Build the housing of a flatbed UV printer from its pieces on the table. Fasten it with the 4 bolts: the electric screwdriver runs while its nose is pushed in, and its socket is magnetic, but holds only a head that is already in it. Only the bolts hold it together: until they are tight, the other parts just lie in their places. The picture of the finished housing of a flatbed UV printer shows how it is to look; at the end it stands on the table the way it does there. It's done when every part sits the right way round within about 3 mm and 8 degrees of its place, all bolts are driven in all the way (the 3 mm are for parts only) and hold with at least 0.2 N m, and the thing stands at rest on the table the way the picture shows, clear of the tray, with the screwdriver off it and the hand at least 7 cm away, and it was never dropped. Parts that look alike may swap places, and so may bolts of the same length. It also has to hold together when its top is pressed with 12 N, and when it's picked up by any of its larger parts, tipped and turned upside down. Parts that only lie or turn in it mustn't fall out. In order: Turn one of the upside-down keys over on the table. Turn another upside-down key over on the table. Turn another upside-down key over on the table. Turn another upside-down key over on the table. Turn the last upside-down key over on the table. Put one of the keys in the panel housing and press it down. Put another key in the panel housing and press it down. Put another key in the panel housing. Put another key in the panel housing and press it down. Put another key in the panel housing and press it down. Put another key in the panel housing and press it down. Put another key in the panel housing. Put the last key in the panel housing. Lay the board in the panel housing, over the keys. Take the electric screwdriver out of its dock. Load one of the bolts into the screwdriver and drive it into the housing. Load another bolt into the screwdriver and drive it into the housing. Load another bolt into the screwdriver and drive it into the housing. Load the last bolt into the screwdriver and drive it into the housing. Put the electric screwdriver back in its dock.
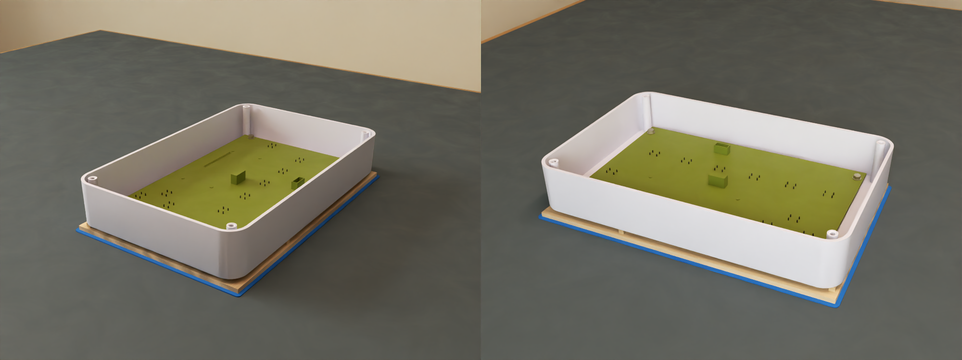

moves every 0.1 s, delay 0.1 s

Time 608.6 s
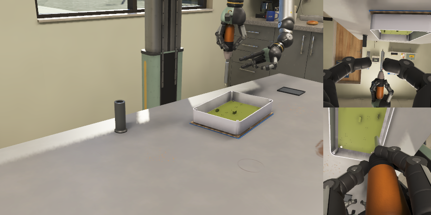C521 R564561570496600503407495536029t500481644i523506646m500528645r477505647e510454543 L614596628436551443566500425015t500517629i523397629m500484631r477399630e659493709

R464508462e462502492 L513490523518501480500t500503500m500497500e498478524
R464509463 L514491523518501479500t500502500m500499500e497485519
R467509466 L514491522519501480500t500503500m500497500e498490510
R471511470 L514491522519500480500m500499500
R479513479 L514492522518500480500t500503501m500497500
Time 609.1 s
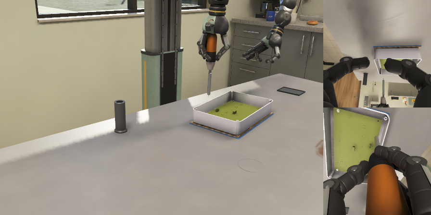C521 R544567549496600503407495536029t500481644i523506646m500528645r477505647e485456538 L623591643465589470565500424021t500520628i523397629m500481631r477399630e659480723

R487518488e491516498 L514493521518501480500t500501501m500499500
R494520495 L514493520517500481500t500503500m500497499
R498520498e503519498 L513493517515500482500t500501500m500499500
R499518500 L509495513512500486500t500503500m500497500
R499515501e502516500 L505497508508500491500
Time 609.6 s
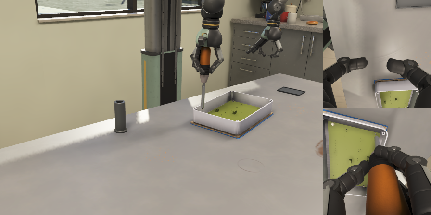C521 R541578545496600503407495536029t500481644i523506646m500528645r477505647e483465537 L631588653497600496565500424026t500523629i523397629m500479631r477399630e661476712

R498508502 L502499505e503503487
Re500504500
Le500499495
R500498501e504498500
Le500504498
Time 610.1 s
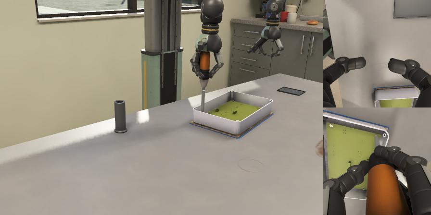C521 R540581545495600503407495537029t500481644i523506646m500528645r477505647e482469537 L632588655500600500565500424030t500524629i523397629m500477631r477399630e662476709

Rr500492496e504497500
Le500503498
Re504497500
Le500504499
Re503498500
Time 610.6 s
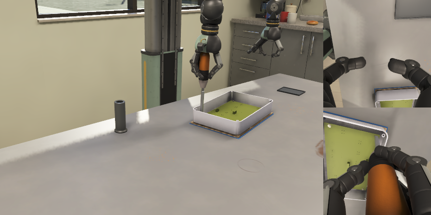C521 R541581545496600503407495537029t500481644i523506646m500528645r477505646e482469537 L632587654500600500565500424030t500524629i523397629m500477631r477399630e662476709

Le500504499
Re504497500
Le500504499
Re504497500
Le500504499
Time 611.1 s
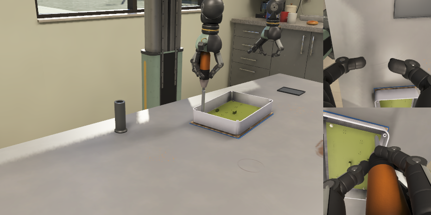C521 R540581545495600503407495537029t500481644i523506646m500528645r477505646e482469537 L632588655500600500565500424030t500524629i523397629m500477631r477399630e662476709

Re504497500
Le500504499
Re503498500
Le500504499
Re504497500
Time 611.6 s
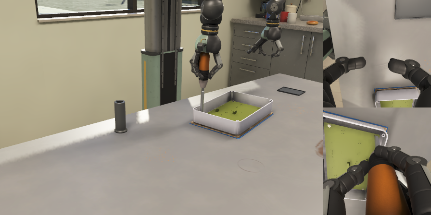C521 R541581545496600503407495537029t500481644i523506646m500528645r477505646e482469537 L632587654500600500565500424030t500524629i523397629m500477631r477399630e662476709

Le500504499
Re504497500
Le500503499
Re504498500
Le500504499
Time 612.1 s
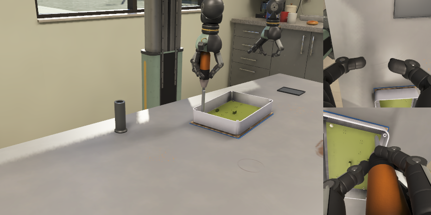C521 R540581545495600503407495537029t500481644i523506646m500528645r477505646e482469537 L632588655500600500565500424030t500524629i523397629m500477631r477399630e662476709

hold
hold
hold
hold
hold
hold
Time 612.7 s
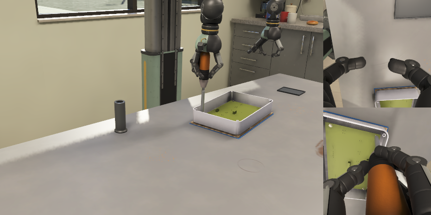C521 R541581545496600503407495537029t500481644i523506646m500528645r477505646e481469537 L632588654500600500565500424030t500524629i523397629m500477631r477399630e662476710

hold
R499500501
R499503501
R499506501
R499506501
R499504501
R499502501
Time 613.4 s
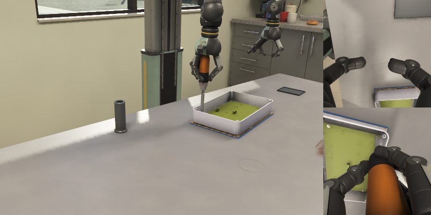C521 R540584545496600503407495537029t500481644i523506646m500528645r477505646e482471537 L632588654500600500565500424030t500524629i523397629m500477631r477399630e662476710

hold
R499499501
hold
R499499502
hold
R498499500
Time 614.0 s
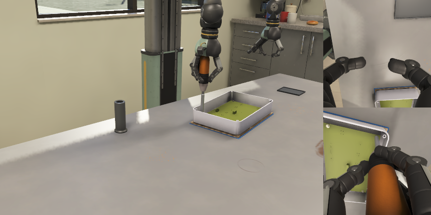C521 R541585545496600503407495537029t500481644i523506646m500528645r477505646e482471537 L632588655500600500565500424030t500524629i523397629m500477631r477399630e662476710

R498499499
R499499499
R501499499
R502499501
R502499503
